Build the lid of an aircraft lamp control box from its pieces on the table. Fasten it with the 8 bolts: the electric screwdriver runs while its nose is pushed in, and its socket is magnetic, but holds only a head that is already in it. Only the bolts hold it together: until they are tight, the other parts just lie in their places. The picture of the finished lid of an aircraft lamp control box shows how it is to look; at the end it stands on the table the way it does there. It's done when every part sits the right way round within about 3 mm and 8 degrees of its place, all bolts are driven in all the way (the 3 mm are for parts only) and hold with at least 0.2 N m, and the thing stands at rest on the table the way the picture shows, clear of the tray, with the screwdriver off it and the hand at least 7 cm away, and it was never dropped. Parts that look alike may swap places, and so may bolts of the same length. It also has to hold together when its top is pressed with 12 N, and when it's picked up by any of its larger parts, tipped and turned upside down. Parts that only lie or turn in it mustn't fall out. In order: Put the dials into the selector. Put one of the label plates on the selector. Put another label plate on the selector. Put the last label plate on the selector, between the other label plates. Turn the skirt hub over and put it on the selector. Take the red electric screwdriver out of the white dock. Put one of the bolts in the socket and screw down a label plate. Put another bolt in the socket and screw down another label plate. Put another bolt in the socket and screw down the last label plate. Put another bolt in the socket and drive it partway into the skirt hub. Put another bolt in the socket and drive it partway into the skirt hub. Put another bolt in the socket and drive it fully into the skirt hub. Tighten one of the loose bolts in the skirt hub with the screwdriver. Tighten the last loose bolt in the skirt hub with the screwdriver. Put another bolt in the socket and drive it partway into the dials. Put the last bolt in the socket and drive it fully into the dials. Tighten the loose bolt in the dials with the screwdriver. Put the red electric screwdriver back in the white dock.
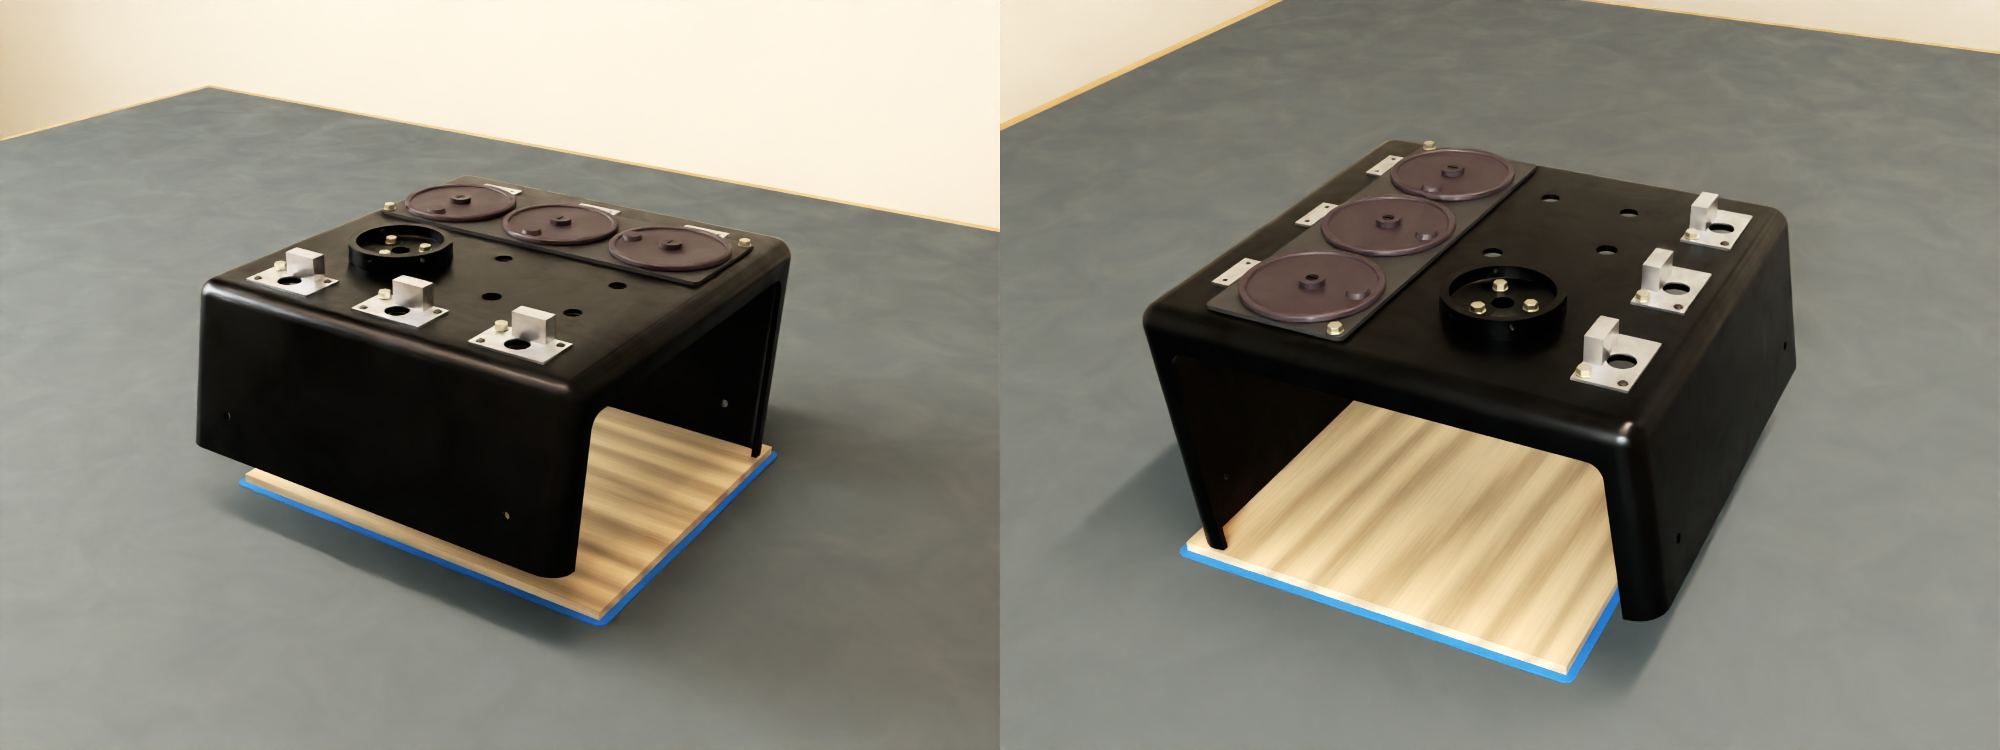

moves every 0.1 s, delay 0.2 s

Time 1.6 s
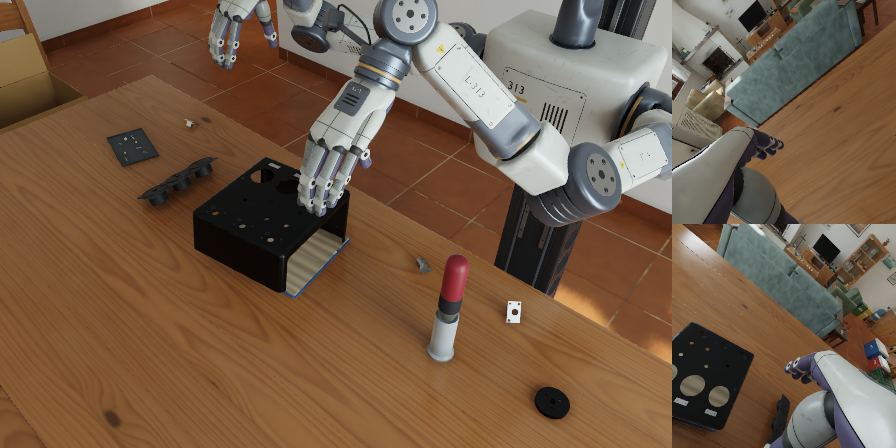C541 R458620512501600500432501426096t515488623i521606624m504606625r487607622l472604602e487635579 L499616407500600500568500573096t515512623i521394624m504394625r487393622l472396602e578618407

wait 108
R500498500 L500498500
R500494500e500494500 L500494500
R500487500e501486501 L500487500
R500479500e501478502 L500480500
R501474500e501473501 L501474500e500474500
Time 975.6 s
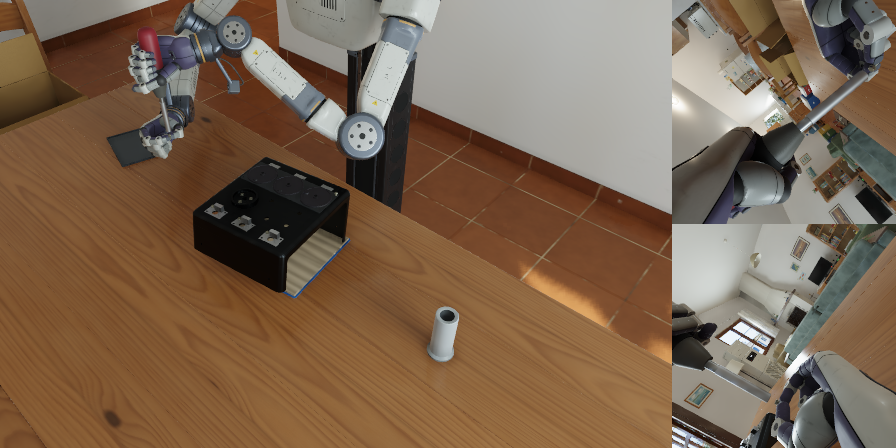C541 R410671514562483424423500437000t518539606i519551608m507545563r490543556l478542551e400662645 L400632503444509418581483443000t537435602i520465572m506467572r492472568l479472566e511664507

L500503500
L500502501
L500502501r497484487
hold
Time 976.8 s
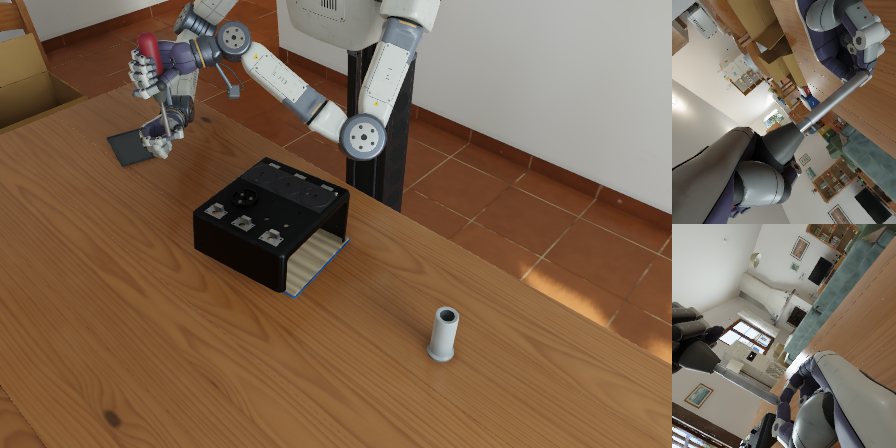C541 R410671514562483424423500437000t518539606i519552608m507545563r490543556l478542551e400662645 L399634503444509418581483443000t537435602i520465572m505467572r491472568l479472566e512665508

L498500501i502493480
L499500499
L500500497
Rt501505498i501495497 Ll499488480
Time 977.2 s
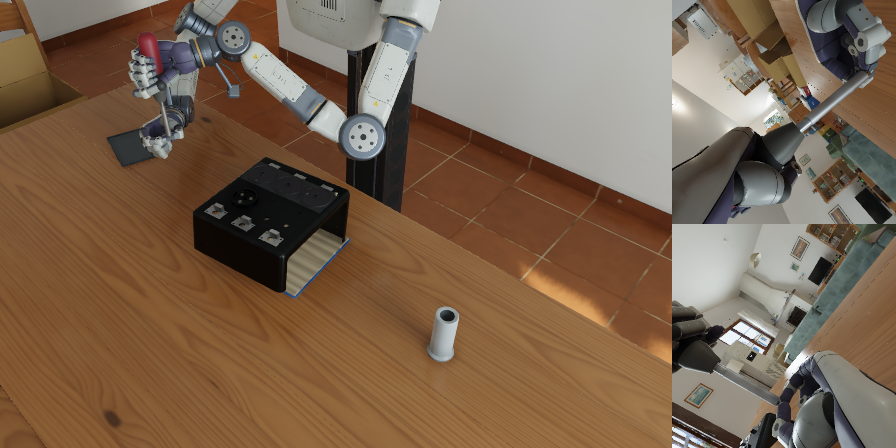C541 R410671514562483424423500437000t518539606i519552608m507545563r490543556l478542551e400662645 L399634504444509418581483443000t537435602i520465572m505467572r491472568l479472566e511665508

L502500498
L502500500
L502500502
Lr499484487
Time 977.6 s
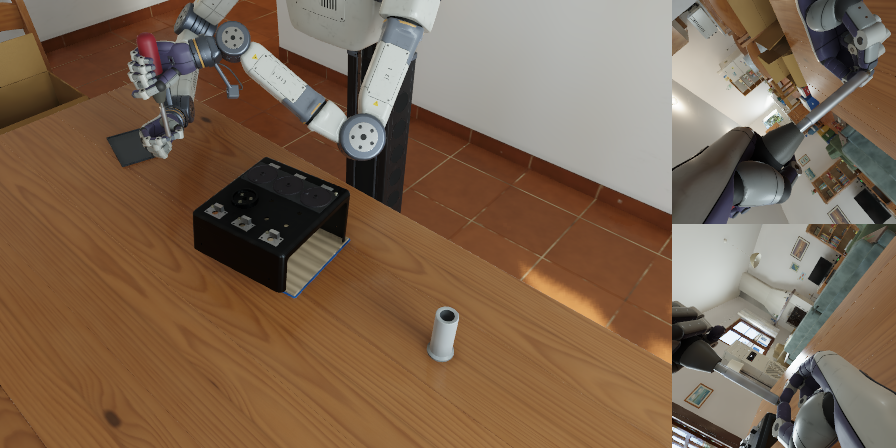C541 R410671514562483424423500437000t517539606i519552608m507545563r490543556l478542551e400662645 L399634503444509418581483443000t537435602i520465572m505467572r491472568l479472566e511664507

L500500502
L499500501t497493496m501488485
Ll498488480
hold
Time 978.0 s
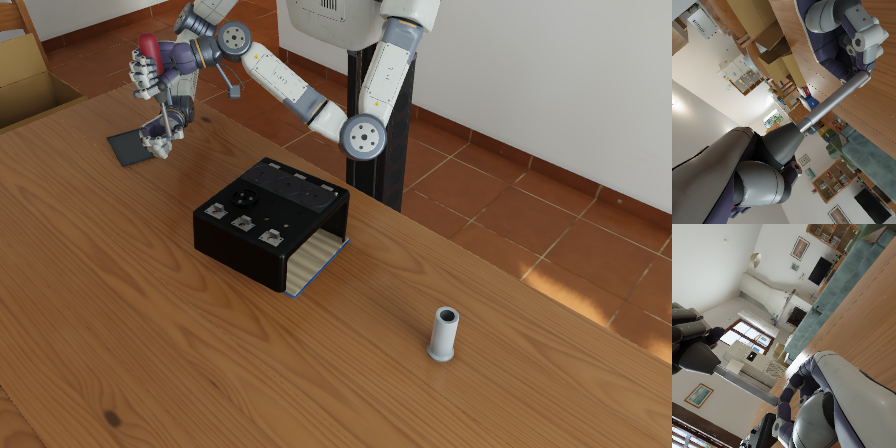C541 R410671514562483424423500437000t517539606i519552608m507545563r490543556l478542551e400662645 L400634503444509418581483443000t537435602i520465572m505467572r492472568l479472566e512665507

hold
L500499500r498484487l499488480
R501499500 L500498500
L500497500t497493495m500488485
L500496500
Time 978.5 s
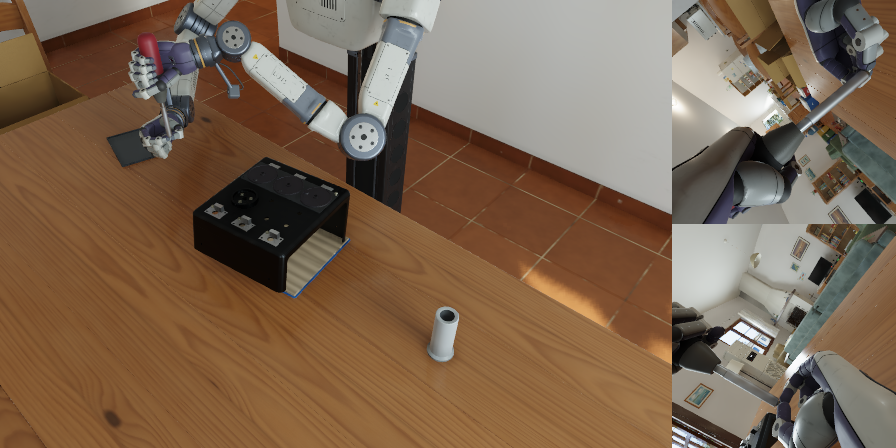C541 R410671514562483424423500437000t517539606i519552608m507545563r490543556l478542551e400662645 L399634503444509418580483443000t537435602i520465572m506467572r492472568l479472566e511664507

L500494500
L501493500
L501493501m499488484r497484487
L500494501
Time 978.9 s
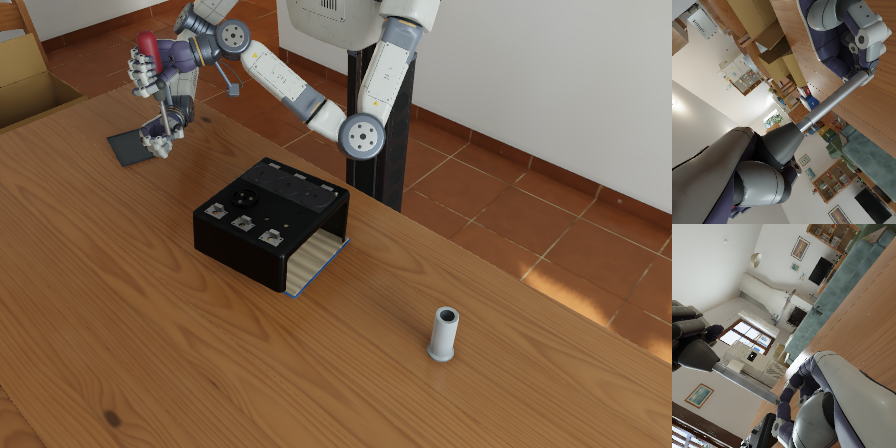C541 R410671514562483424423500437000t518539606i519552608m507545563r490543556l478542551e400662645 L399633503444509418581483443000t537434601i520465572m506467572r492472568l479472566e511664507

hold
L500498500t497494497
hold
Li501493480
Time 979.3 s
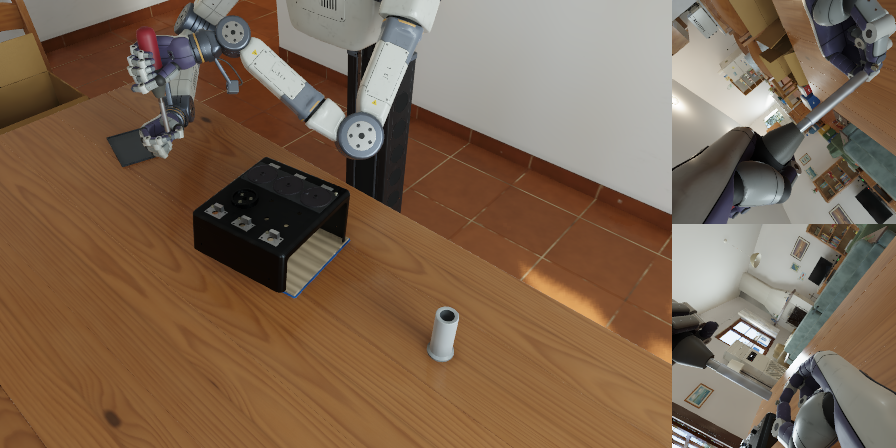C541 R410671514562483424423500437000t518539606i519552608m507545563r490543556l478542551e400662645 L399632503444509418581483443000t537435602i520465572m505467572r491472568l479472566e510663507

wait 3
Lr498484487
L500495501
L500488501m500488485e495492492
L498477505i502493480e488482485
R500500500 L496468510
L492461516
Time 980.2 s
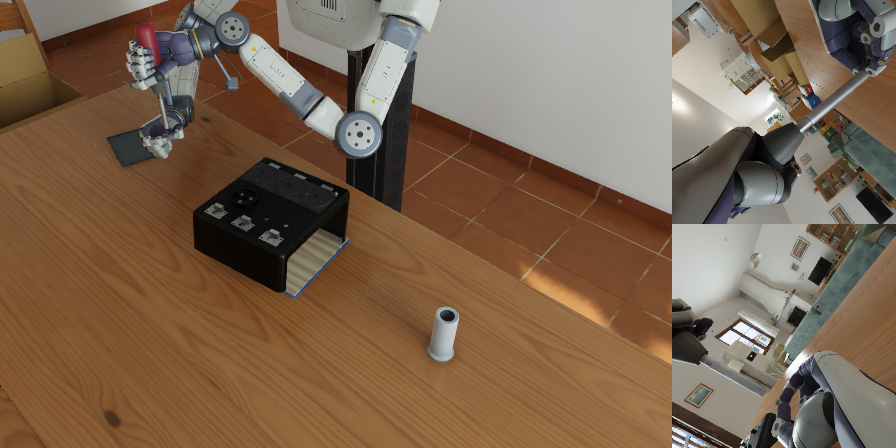C541 R410671514562483424423500437000t518539606i519552608m507545563r490543556l478542551e400662645 L399629504444508418581483443000t536435602i519465572m505467572r491472568l479472566e509662506

L488459522r499484487e464474499
L487460524501499500500e465466494
L488462523
L491469517
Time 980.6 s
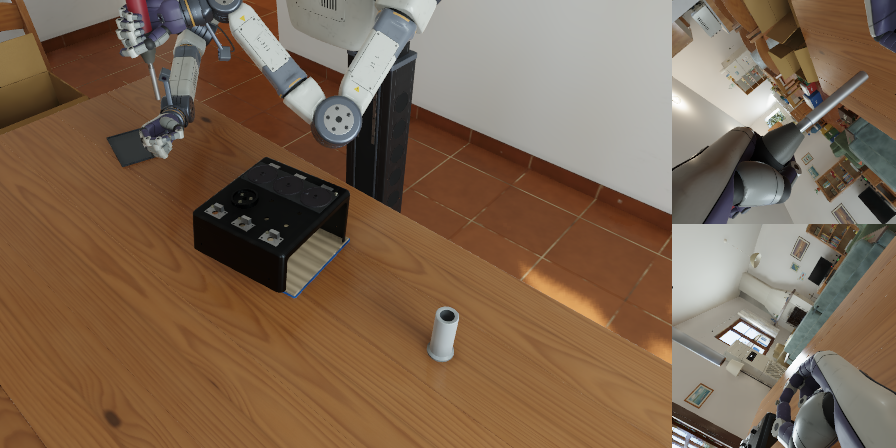C541 R410671514562483424423500437000t518539606i519552608m507545563r490543556l478542551e400662645 L395613510444508418581483443000t536435602i519465572m505467572r492472568l479472566e498653503

L494479512
L497489506
L499495502m501488485
L500498500r498484487
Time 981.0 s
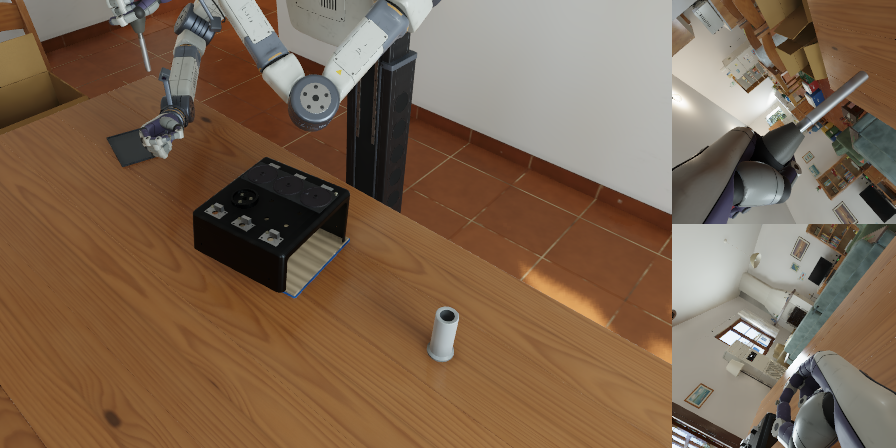C541 R410671514562483424423500437000t518539606i519552608m507545563r490543556l478542551e400662645 L392603517445508417581484444000t536435602i519465572m505467572r492472568l479472566e487643504

Ll500487479
hold
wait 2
Lm500488485r497484487
Ll499488480
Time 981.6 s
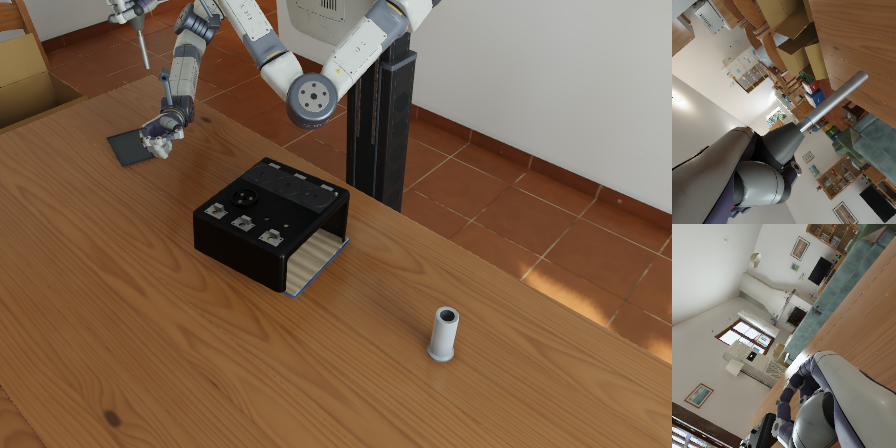C541 R410671514562483424423500437000t518539606i519552608m507545563r490543556l478542551e400662645 L392602517445508417581484444000t536435602i519465572m506467572r491472568l480472566e486642504

hold
hold
Lm499488484l499488480
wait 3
Ll498488480
hold
Lr498484487
Ll499488480
hold
L501500500t498494497m500488485
L502503498
L503507495r499484487
L505514491
L507520487
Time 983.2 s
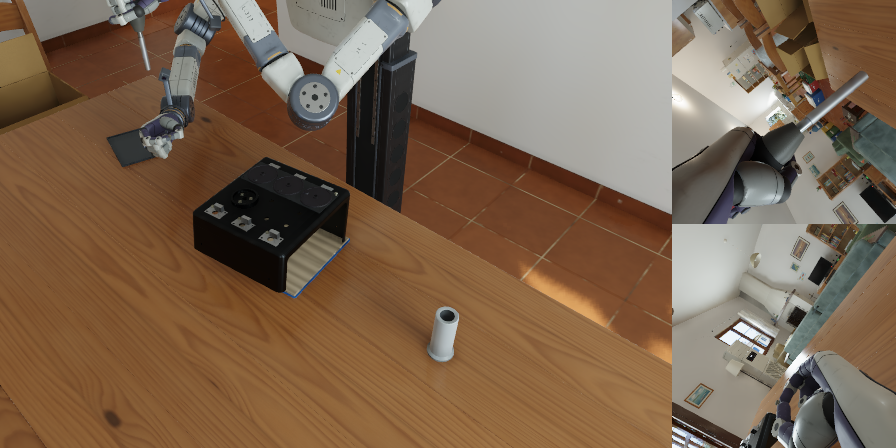C541 R410671514562483424423500437000t518539606i519552608m507545563r490543556l478542551e400662645 L392603517445508417581484444000t537435602i519465572m505467572r491472568l479472566e487642504

L509526484
L511529482t497494496
L511529481
L510528482
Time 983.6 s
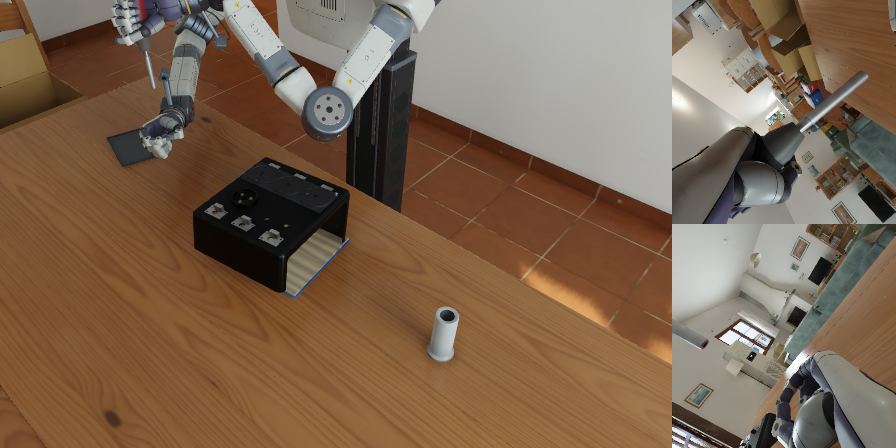C541 R410671514562483424423500437000t518539606i519552608m507545563r490543556l478542551e400662645 L395612511445508417581484444000t537435602i520465572m505467572r492472568l479472566e494647502

L508527486m501488485
L506525491r498484487
L503521495
L502517498l499488480
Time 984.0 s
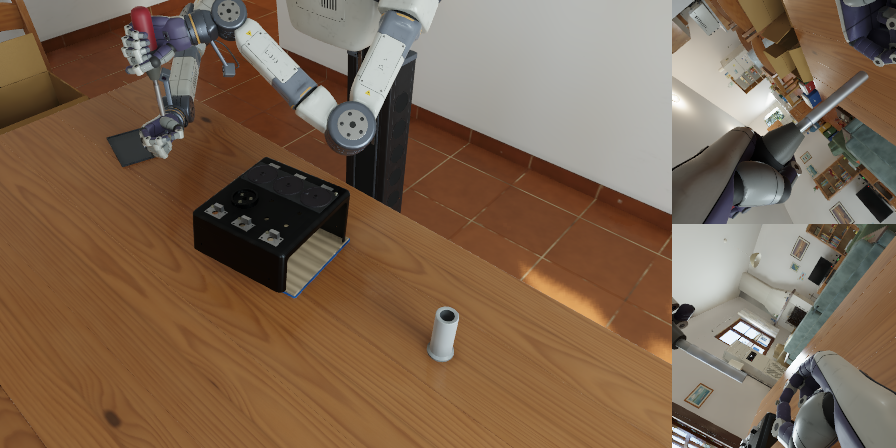C541 R410671514562483424423500437000t518539606i519552608m507545563r490543556l478542551e400662645 L399624504445508417581484444000t537435602i520465572m506467572r492472568l479472566e505654499

L501512499501501499500
L501508500r497484487
L500504500m500488484
L500502501
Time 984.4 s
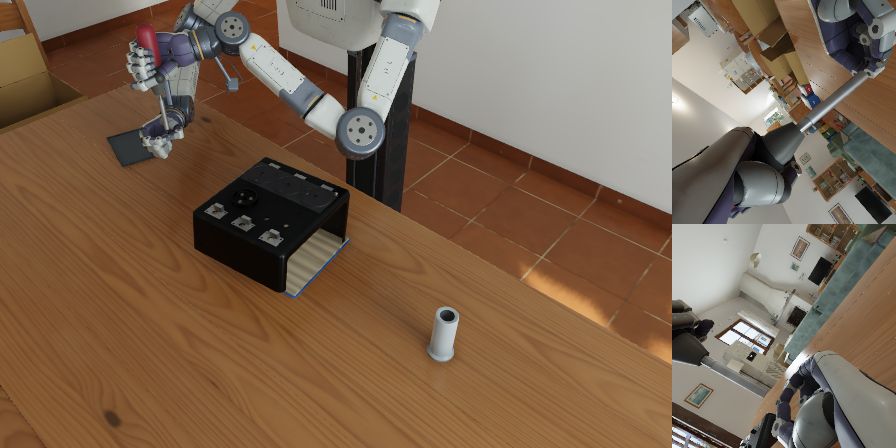C541 R410671514562483424423500437000t518539606i519552608m507545563r490543556l478542551e400662645 L399630503444509418581484443000t537435602i520465572m506467572r492472568l479472566e510658500

hold
Lm499488485
hold
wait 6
Lr498484487
